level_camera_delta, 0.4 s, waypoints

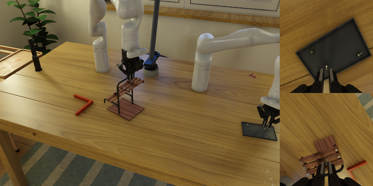R -47 569 977, -3 100 9, -88 2 -48, 6. L 597 773 872, 0 100 0, -70 0 71, 10. Camera 814, 0 57 82, 100 1 0

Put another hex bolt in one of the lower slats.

R454512498507457510494 L500500500
